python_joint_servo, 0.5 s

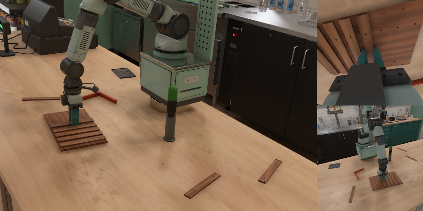R joints -3 58 -1 102 4 21 7, 477 -14 28, 0 0 -100, -15 -99 0, 23. Camera 1018 1282 736, -54 -73 -41, -82 57 6
arm.servo_j([-0.052, 1.012, -0.026, 1.775, 0.064, 0.358, 0.126])
arm.gripper.move(0.023)

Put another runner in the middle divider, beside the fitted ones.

arm.servo_j([-0.053, 1.021, -0.026, 1.770, 0.065, 0.353, 0.127])
arm.gripper.move(0.010)
